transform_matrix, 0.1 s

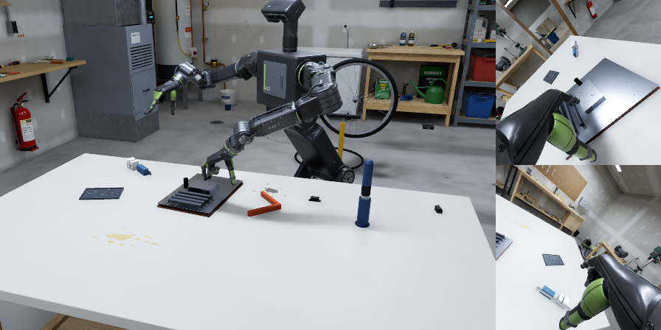R 520 -239 1018, 33 9 -94, 91 24 34, 72, tips 15 -12 123, 15 106 123, 6 43 75, -10 40 66, -21 39 59. L 503 219 853, 0 0 -100, -48 88 0, 96, tips 15 9 124, 23 -100 126, 6 -104 125, -10 -41 66, -21 -39 59. Base. Camera 1229 1495 1476, -52 -78 -36, -83 55 0
right matrix: -0.259 0.908 0.330 0.520 0.966 0.242 0.092 -0.239 0.004 0.343 -0.939 1.018; gripper: 0.072; thumb: 0.015 -0.012 0.123; index: 0.015 0.106 0.123; middle: 0.006 0.043 0.075; ring: -0.010 0.040 0.066; little: -0.021 0.039 0.059
left matrix: -0.877 -0.481 0.002 0.503 -0.481 0.877 -0.003 0.219 -0.001 -0.003 -1.000 0.853; gripper: 0.096; thumb: 0.015 0.009 0.124; index: 0.023 -0.100 0.126; middle: 0.006 -0.104 0.125; ring: -0.010 -0.041 0.066; little: -0.021 -0.039 0.059
base: 0.000 0.000 0.000

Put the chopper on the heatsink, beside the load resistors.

right matrix: -0.259 0.908 0.329 0.520 0.966 0.242 0.091 -0.239 0.003 0.342 -0.940 1.018; middle: 0.006 0.043 0.074
left matrix: -0.938 -0.346 0.001 0.465 -0.346 0.938 -0.003 0.241 0.000 -0.003 -1.000 0.856; gripper: 0.088; thumb: 0.015 0.005 0.124; middle: 0.006 -0.099 0.125; ring: -0.010 -0.041 0.067
